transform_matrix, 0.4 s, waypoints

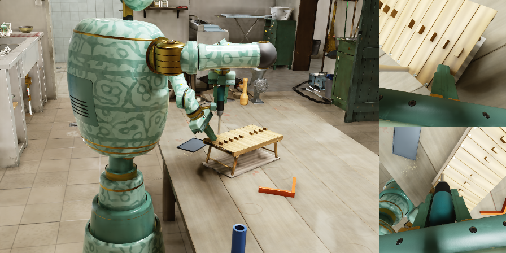R 410 -138 1030, 1 0 -100, 71 -71 0, 31. L 336 -177 892, 50 -29 -82, -85 -32 -41, 0. Base. Camera -816 -1275 1507, 64 69 -34, 74 -67 2
right matrix: 0.707 0.707 0.005 0.410 0.707 -0.707 0.002 -0.138 0.005 0.002 -1.000 1.030; gripper: 0.031
left matrix: 0.146 -0.853 0.502 0.336 -0.902 -0.323 -0.287 -0.177 0.407 -0.411 -0.816 0.892; gripper: 0.000
base: 0.000 0.000 0.000

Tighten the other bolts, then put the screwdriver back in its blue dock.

right matrix: 0.715 0.699 0.002 0.409 0.699 -0.715 -0.001 -0.138 0.001 0.003 -1.000 1.025; gripper: 0.000
left matrix: 0.142 -0.854 0.500 0.337 -0.901 -0.321 -0.291 -0.175 0.409 -0.409 -0.815 0.890; gripper: 0.002
